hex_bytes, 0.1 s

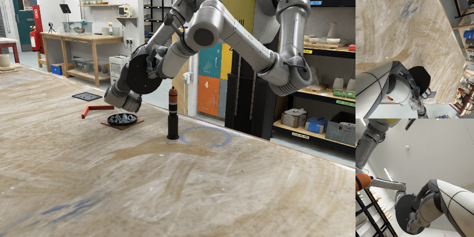R -113 215 939, 46 -1 -89, 21 -97 13, 13, tips 16 30 122, 18 72 123, 7 47 80, -11 44 71. L -82 140 887, -55 1 84, 25 -95 17, 4, tips 17 -37 122, 19 -66 124, 7 -47 72, -11 -45 64. Base. Camera 457, 0 35 94, 100 -1 0

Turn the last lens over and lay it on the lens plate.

800800800800800800DF5800800800800800800800800800800800800800800800800800800FFF800800800800800800800800800800800800800800800
